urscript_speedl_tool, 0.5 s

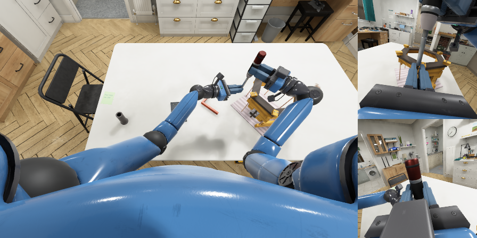R 318 451 456, -77 0 63, 63 0 77, 30. L 306 591 457, 98 10 18, 18 0 -98, 9. Base. Head 0 64. Camera 826, 0 90 44, 100 0 0

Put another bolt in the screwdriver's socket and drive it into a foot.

speedl(in_tool([0.001, 0.043, -0.046, -0.16, 0.01, 0.02]), a=5) # right
rq_move(255) # right
speedl(in_tool([-0.011, -0.001, -0.051, 0.00, -0.07, 0.00]), a=5) # left
rq_move(228) # left
set_base([0.000, 0.000, 0.000])
set_head([0.00, 0.00])
